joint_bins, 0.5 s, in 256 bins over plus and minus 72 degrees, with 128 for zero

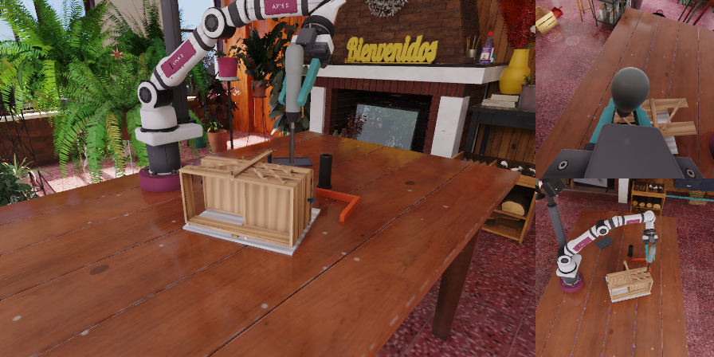R joints -21 48 42 -79 116 55, 527 33 316, 16 -63 -76, -97 -26 1, 29. Camera 954 -446 395, -67 65 -36, 69 72 -1

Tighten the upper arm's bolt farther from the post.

128 128 131 130 125 132 1
